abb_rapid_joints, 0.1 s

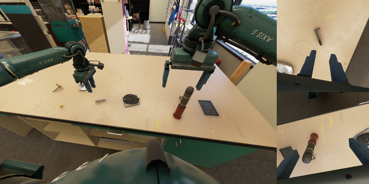R joints 96 31 -71 106 -78 110 -103, 403 -105 275, 0 0 -100, 0 100 0, 110. L joints 88 58 -87 93 -90 92 -55, 485 327 137, -1 0 -100, -100 0 1, 30. Torso joints 327. Base. Camera 111 11 499, 72 10 -69, 14 -99 0
T_ROB_R: MoveAbsJ [96.2,31.5,-71.1,105.8,-78.3,109.7,-102.7], vmax, fine, tool0;
T_ROB_R: g_MoveTo 110.0;
T_ROB_L: MoveAbsJ [88.4,58.2,-87.2,93.1,-90.5,91.8,-55.3], vmax, fine, tool0;
T_ROB_L: g_MoveTo 30.3;
Set_torso [326.8];
Set_base [0.0,0.0,0.0];

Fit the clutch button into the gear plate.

T_ROB_L: MoveAbsJ [85.6,57.8,-87.7,91.9,-91.9,89.0,-42.3], vmax, fine, tool0;
